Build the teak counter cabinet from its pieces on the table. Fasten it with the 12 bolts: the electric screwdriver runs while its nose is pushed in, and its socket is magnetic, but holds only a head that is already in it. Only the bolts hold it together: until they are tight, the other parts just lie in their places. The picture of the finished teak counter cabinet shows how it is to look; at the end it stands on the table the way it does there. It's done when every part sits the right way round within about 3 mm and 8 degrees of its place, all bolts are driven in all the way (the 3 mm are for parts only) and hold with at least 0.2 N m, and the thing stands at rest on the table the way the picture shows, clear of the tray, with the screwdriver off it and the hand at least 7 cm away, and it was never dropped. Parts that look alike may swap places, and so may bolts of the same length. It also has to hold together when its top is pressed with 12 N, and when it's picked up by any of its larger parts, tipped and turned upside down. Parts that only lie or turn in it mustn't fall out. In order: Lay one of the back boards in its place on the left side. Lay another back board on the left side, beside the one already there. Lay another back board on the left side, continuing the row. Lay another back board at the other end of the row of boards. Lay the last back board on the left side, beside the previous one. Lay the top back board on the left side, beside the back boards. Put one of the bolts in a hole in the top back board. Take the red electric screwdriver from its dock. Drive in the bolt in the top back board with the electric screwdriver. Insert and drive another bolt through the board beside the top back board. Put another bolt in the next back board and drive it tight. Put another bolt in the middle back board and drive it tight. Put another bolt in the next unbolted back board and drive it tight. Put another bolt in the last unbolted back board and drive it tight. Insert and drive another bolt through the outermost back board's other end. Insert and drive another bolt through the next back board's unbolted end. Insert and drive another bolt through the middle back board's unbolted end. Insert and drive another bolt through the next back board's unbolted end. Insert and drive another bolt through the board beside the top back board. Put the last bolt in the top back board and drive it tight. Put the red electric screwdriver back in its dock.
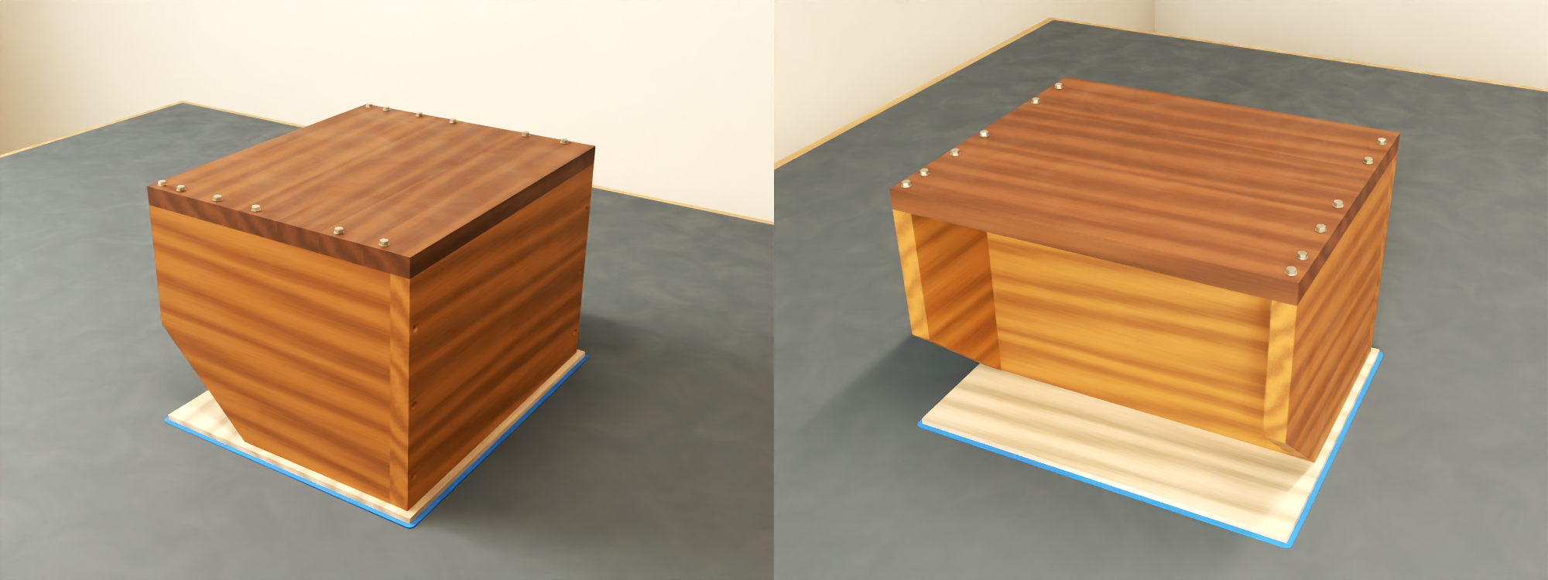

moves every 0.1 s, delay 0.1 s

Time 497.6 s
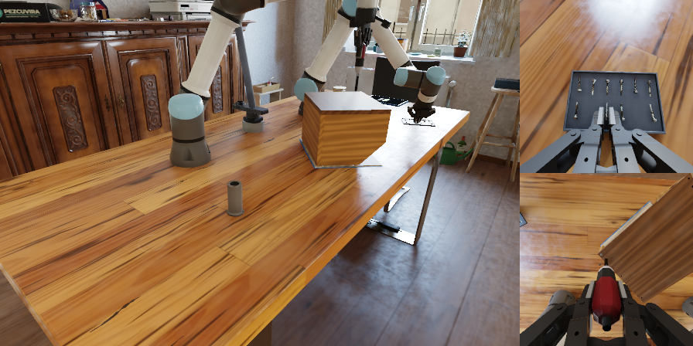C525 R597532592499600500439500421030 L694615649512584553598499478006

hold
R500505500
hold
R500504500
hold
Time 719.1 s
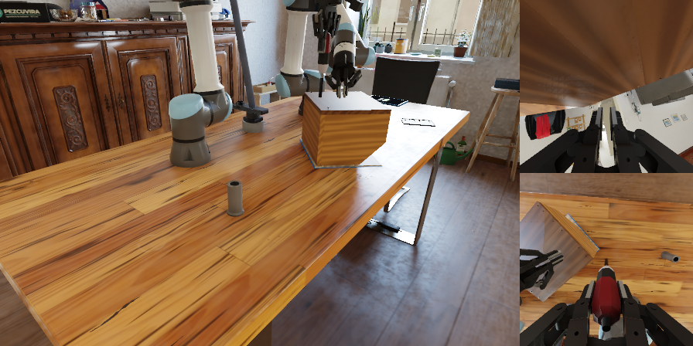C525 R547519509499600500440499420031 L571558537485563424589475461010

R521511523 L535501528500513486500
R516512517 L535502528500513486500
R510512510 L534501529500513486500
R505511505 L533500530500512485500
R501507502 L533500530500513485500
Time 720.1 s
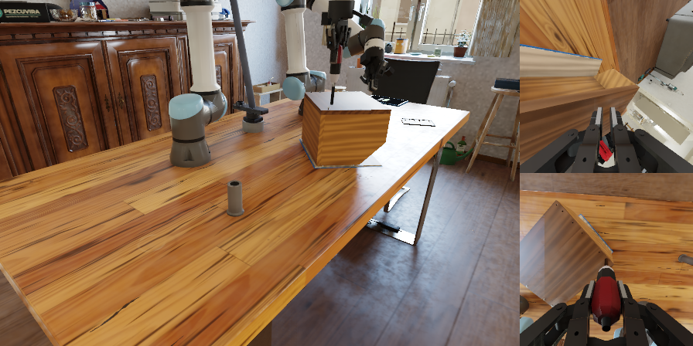C525 R558528520500600500440500420031 L605558567484568429541439432010

L532500528500513486500
L533501529501513486500
L533500530501514486500
L533500530500514487500
L532501530500514487500
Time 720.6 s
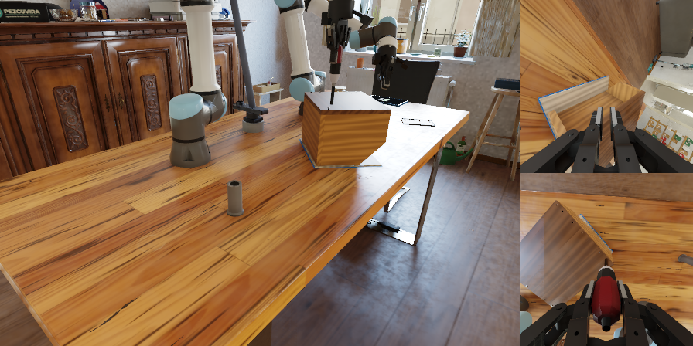C525 R558528520500600500440500420031 L624559584485572432503432427010

L532503531501514487500
L532504531501514487500
L532508530500514487500
L531513529500514487500
L530517529500514487500
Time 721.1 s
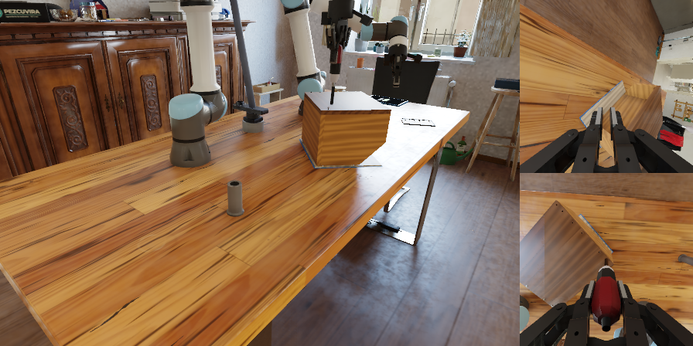C525 R558528520500600500440500420031 L639560599485574435472434431010

L529519528501514488500
L530520529501515488500
L529520529500515488500
L528521529500514488500
L527521528500514488500
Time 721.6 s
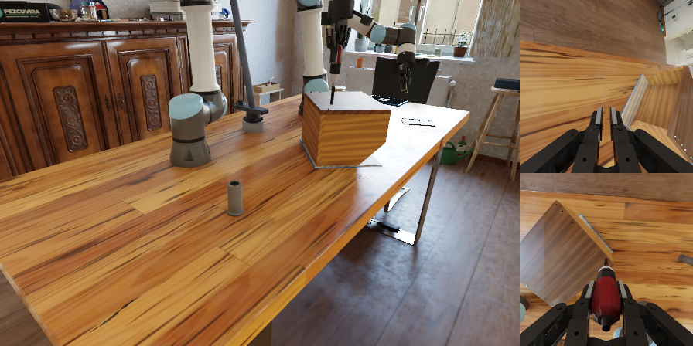C525 R558528520500600500440500420031 L656569614485577438440443444010

L527520528500515488500
L528519527500515488500
L528519527500514488500
L527520528500514488500
L528520529500515488500
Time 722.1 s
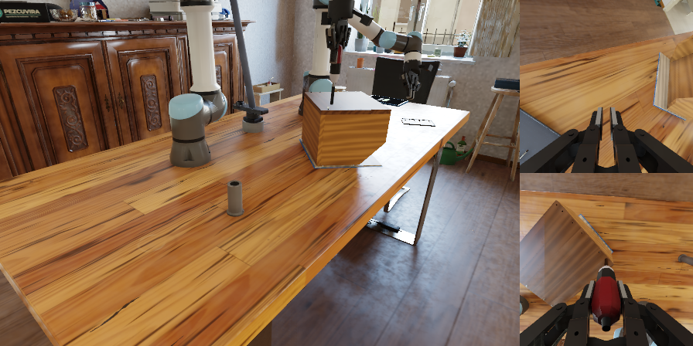C525 R558528520500600500440500420031 L672581631486580441414461467010

L528520527500515489500
L528520526500515489500
L528520527500515489500
L527520527500515488500
L527521527500515489500
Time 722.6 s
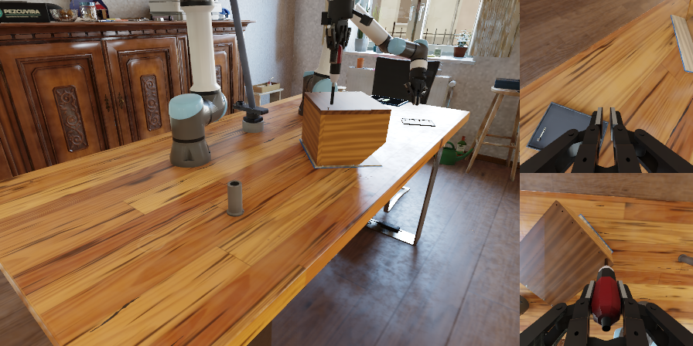C525 R558528520500600500440500420031 L687592646486582444402480494010

L525520525500514490500
L523522522500512491500
L519521518500509492500
L514520513500507495500
L509517508500505497500
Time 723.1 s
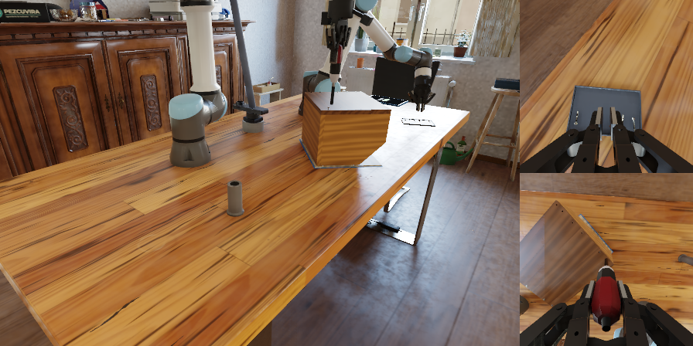C525 R558528520500600500440500420031 L700603659488584447402497519010

L504513504
L501508502
hold
hold
L500500500
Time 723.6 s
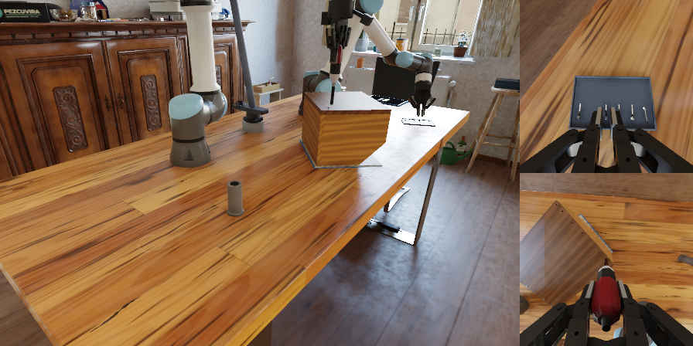C525 R558528520500600500440500420031 L703609661487584447403500523010

L500500500500500499500
hold
hold
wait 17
L500502500
L500504500
